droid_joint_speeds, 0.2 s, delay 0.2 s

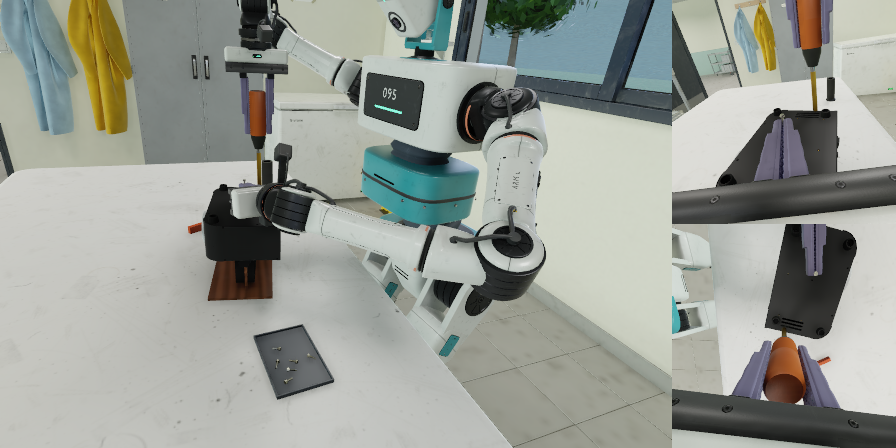R joints 121 41 -94 108 -62 98 -7, 387 -159 1075, 0 0 -100, 97 -26 -1, 36. L joints 53 41 -63 99 -50 42 -70, 454 -43 974, 0 -98 -20, -100 0 0, 2. Torso joints 330. Base. Camera 676 717 1257, -46 -79 -41, -88 48 6

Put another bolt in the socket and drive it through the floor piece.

[0.00, 0.00, 0.00, 0.01, 0.00, -0.01, 0.01, 1.00, 0.00, 0.00, 0.00, 0.00, 0.00, 0.00, 0.00, 1.00, 0.000, 0.000, 0.000, 0.00]
